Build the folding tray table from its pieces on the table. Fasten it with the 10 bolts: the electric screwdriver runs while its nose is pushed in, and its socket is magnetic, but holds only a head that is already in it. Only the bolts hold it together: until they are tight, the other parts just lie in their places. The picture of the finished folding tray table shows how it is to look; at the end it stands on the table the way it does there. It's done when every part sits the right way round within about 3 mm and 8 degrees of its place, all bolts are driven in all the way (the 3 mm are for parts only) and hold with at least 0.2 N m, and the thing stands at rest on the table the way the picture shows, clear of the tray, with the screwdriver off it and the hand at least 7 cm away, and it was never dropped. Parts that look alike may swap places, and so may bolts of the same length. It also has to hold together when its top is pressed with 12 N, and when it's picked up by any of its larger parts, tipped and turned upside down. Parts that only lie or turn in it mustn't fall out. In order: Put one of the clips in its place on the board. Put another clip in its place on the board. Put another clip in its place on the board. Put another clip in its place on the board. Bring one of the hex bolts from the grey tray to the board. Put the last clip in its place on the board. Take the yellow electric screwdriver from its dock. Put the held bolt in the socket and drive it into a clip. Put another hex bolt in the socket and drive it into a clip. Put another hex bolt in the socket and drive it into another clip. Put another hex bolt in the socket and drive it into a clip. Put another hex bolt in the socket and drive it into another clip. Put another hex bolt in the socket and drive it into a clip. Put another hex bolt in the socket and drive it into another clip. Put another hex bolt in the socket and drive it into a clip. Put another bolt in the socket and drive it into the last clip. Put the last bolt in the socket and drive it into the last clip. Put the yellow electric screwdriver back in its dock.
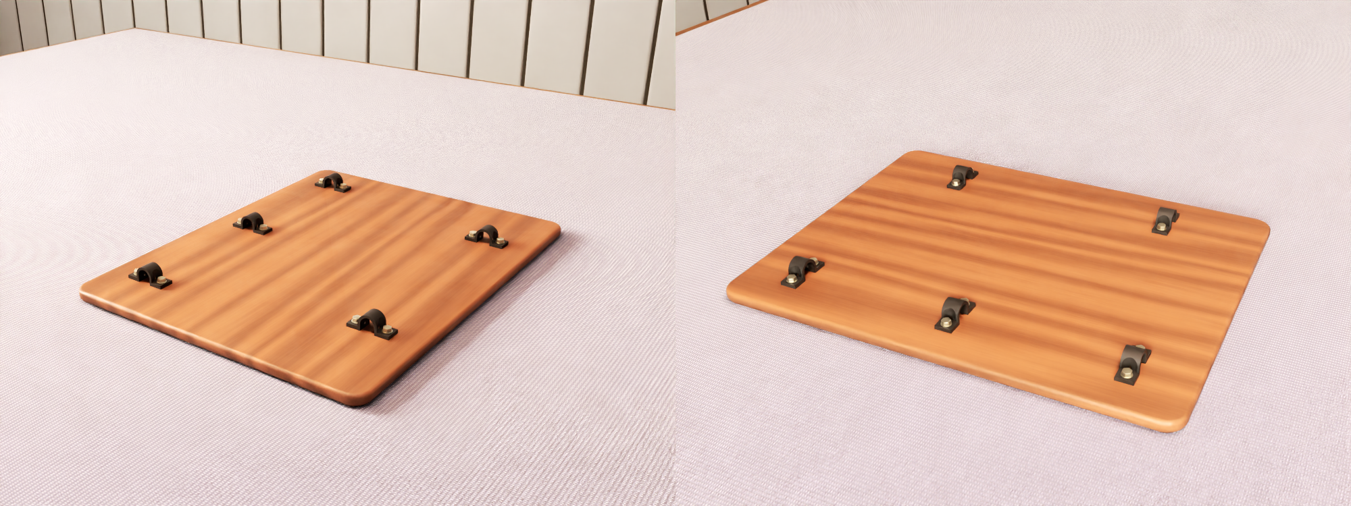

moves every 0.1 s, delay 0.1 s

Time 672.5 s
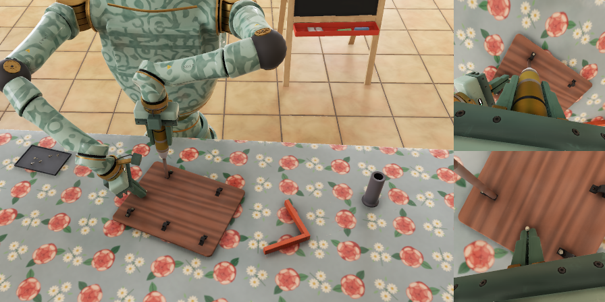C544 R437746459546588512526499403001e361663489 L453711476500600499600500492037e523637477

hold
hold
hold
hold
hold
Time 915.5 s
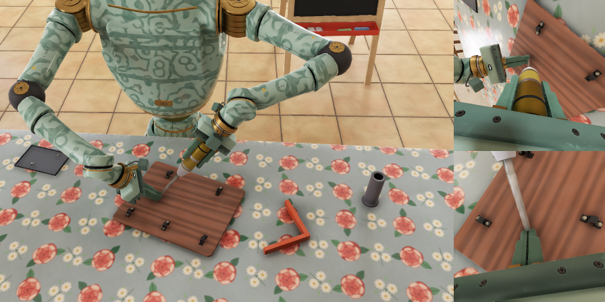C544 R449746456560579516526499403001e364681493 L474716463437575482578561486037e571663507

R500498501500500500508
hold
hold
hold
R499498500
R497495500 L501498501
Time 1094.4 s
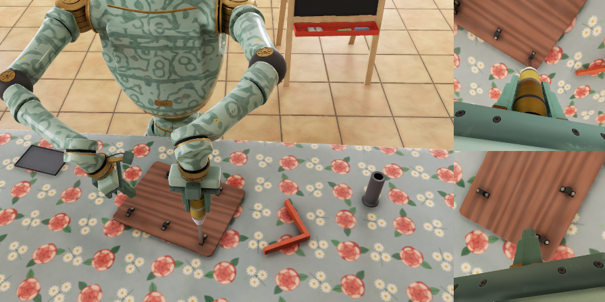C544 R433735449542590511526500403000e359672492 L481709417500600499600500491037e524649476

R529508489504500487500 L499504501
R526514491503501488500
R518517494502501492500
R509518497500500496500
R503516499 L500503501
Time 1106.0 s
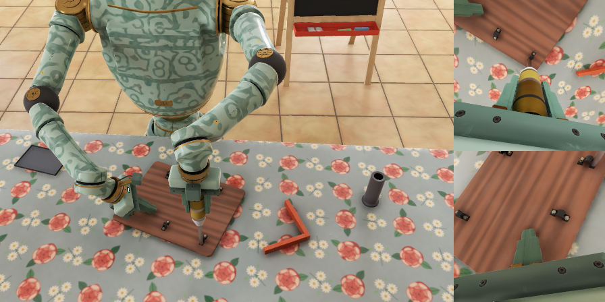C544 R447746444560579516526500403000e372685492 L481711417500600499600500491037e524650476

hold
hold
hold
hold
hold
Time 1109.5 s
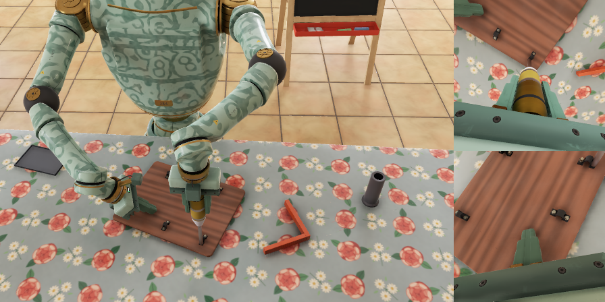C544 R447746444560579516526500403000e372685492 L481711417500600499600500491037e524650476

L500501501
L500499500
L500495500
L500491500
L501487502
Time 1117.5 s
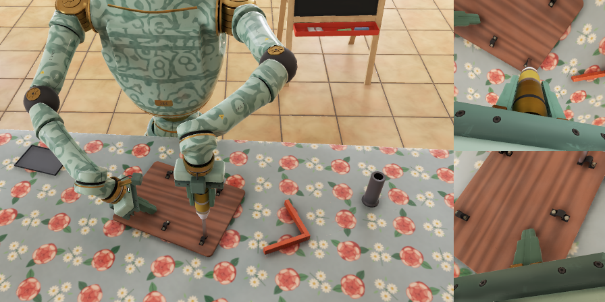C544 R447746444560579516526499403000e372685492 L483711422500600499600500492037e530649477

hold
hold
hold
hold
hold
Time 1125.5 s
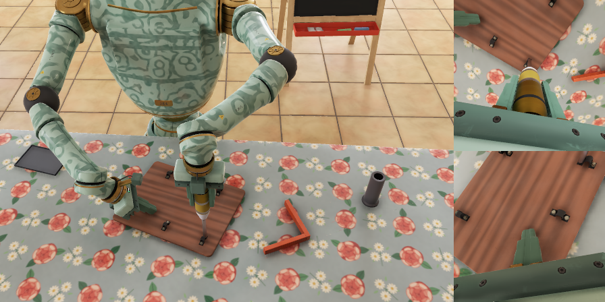C544 R447746444560579516526499403000e372685492 L483711422500600499600500491037e530649477

L500499500
L500496500
L500494501
L500489501
L500484501
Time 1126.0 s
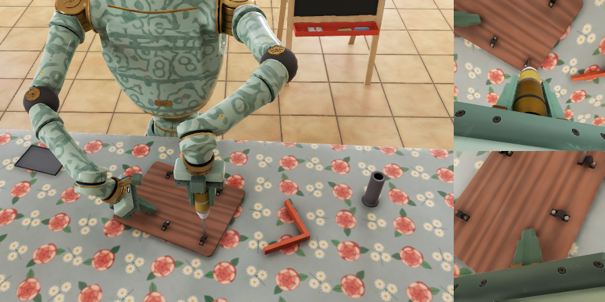C544 R447746444560578516526500403000e372685492 L483709422500600499600500491037e530648477

L500487500
L500492499
hold
hold
hold
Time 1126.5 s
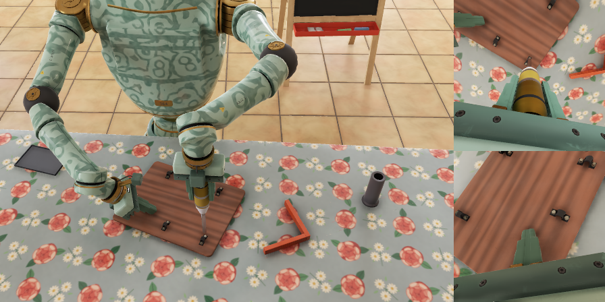C544 R447746444560579516526500403000e372685492 L483705422500600500600500491037e530646477

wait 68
L502496501
R500502501 L506491502
R500499501 L513484504
R499494500 L523478507
R495486500 L533475510
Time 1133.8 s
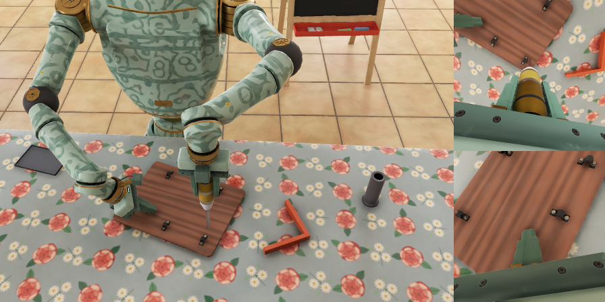C544 R447746444560579516526500403000e372685492 L487701423500600500600500491037e533644479

R490479501498499501500 L540476513
R482474502496496503523 L544479513
R472473504494492505500 L546482513
R463473505492490507524 L548485514
R456474507491488508500 L548486515
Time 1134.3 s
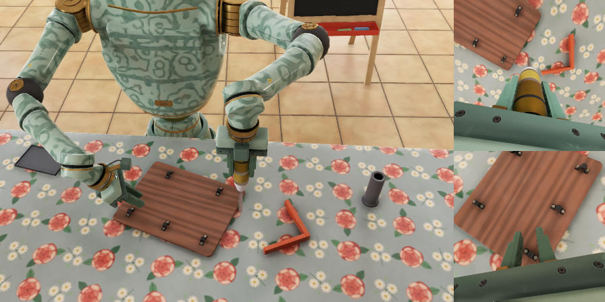C544 R437734445554583514533494406037e363679492 L510690429499600499600501491037e550639488

R453476509491487508500 L548486515
R451479510491487509500 L548487514
R451482510492487509500 L549488514
R453483509493488508500 L549489514
R460485508495490506500 L549490514
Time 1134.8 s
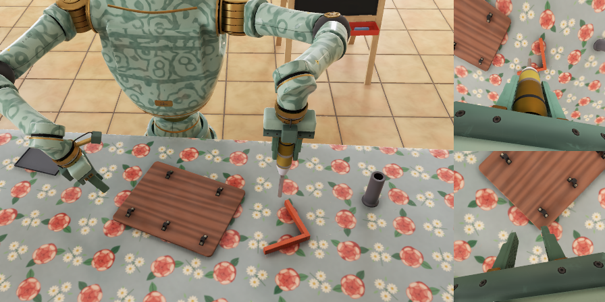C544 R412723449537592509555486418040e345668498 L536684436499600499600501491037e565640500

R471490506497494504500 L549491514
R483494504499497502500 L550491514
R492497502 L550492514
L549492514
L550493514
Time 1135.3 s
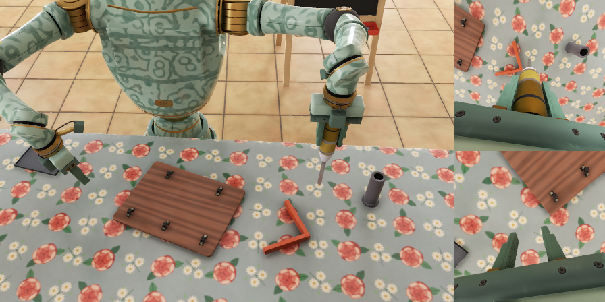C544 R402719451532594508562486423040e338664503 L562680443499600499600501491037e574642512

L550494514
L549495514
L548496513e504499509
L548497513
L543500513
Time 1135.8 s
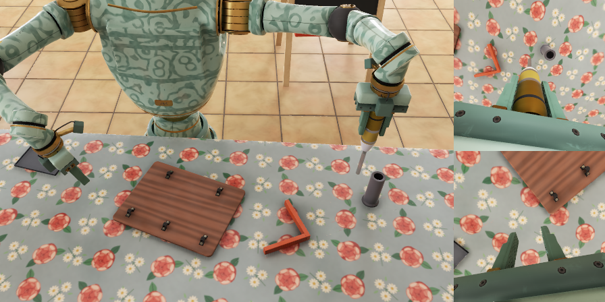C544 R401719451532594508562486423040e338664503 L588678449499600499600501491037e578643518

L535506511
L524508507
L512507503
L503504501
hold
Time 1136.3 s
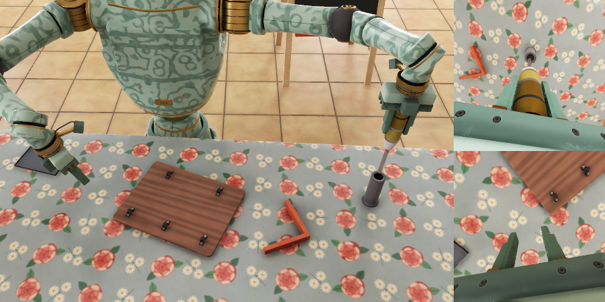C544 R402719451532594508562486423040e338664503 L602682453499600499600501491037e579645520

hold
L500498501
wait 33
L499499501
L500501501
L501506501
L501511501
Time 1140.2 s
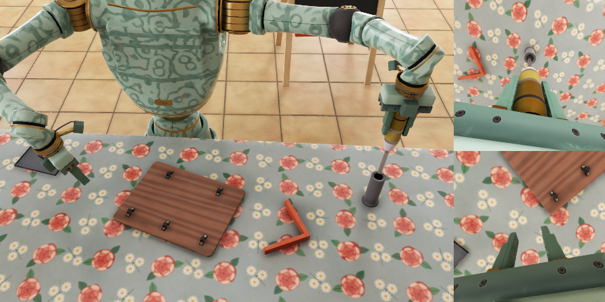C544 R401719451532594508562486423040e338664503 L602683453499600499600501491037e579645520

L500517501
L500523501
L500529501
L500533501
L500533501
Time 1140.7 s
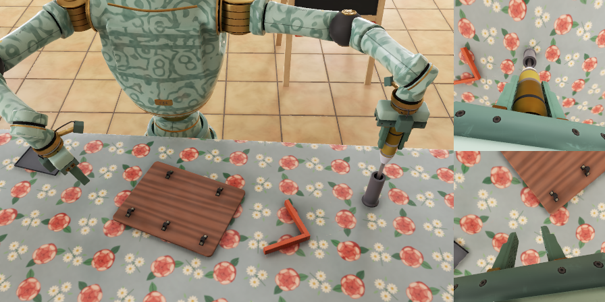C544 R401719451532594508562486423040e338664503 L602694453499600499600501491037e580649522

L500530501
L500524501
L499516501
L499509501
L499505501
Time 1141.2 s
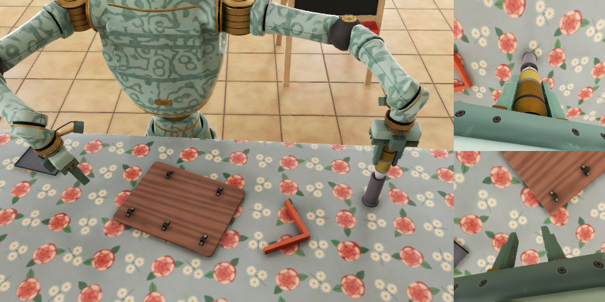C544 R401719451532594508562486423040e338664503 L602710453499600500600501491037e581653523

L500503501
L500501501500500500517
L500501500
L500501500500500499510
L500499501
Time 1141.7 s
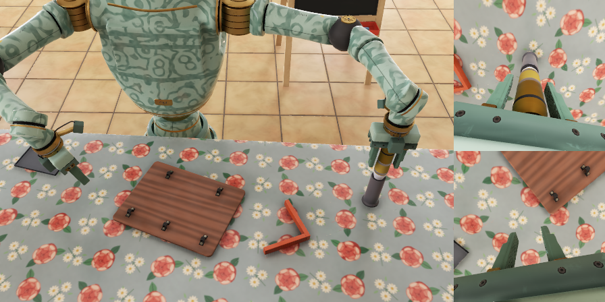C544 R401719451532594508562486423040e338664503 L602712453499600500600501491062e581654523

L500497501
L500490501
L500480500
L500470500
L500461501
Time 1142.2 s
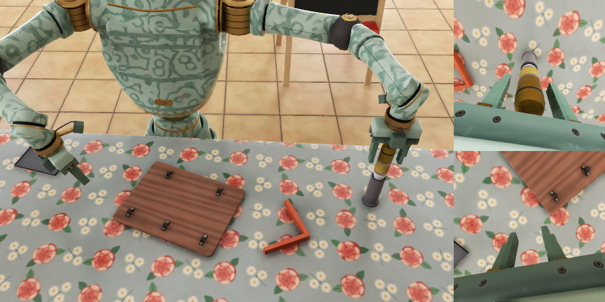C544 R401719451532594508562486423040e338664503 L602706453500600499600500491062e581653523

L500458501
L501460501
L501468500
L500478500
L499487500e498492498
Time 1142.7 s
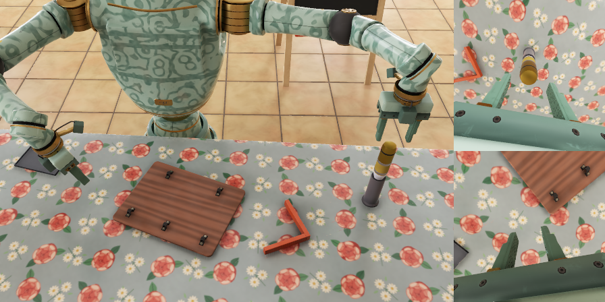C544 R401719451532594508562486423040e338664503 L603687453500600499600500491062e580648521

hold
hold
hold
hold
hold
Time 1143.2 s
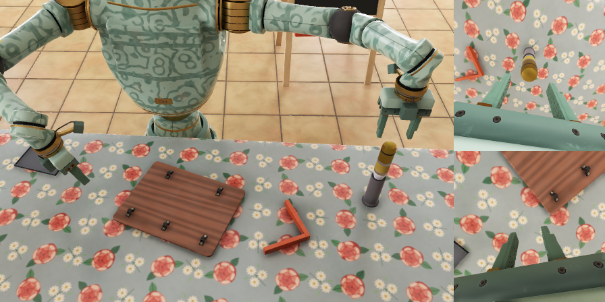C544 R401719451532594509562486423040e338663503 L602685453500600500600500491062e579646520

hold
hold
hold
hold
hold
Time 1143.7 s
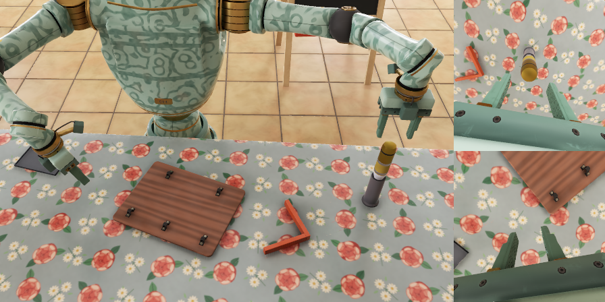C544 R401719451532594508562486423040e338663503 L602685453500600499600500491062e579646520

hold
hold
hold
hold
hold
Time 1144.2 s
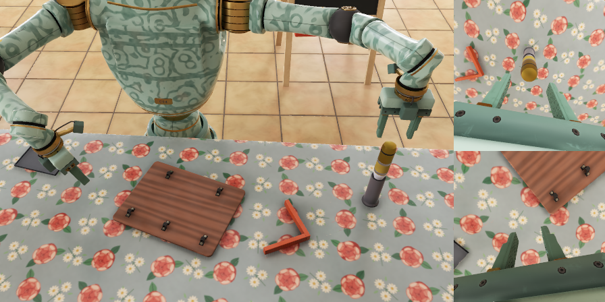C544 R401719451532594508562486423040e338663503 L602685453500600499600500491062e579646520

done
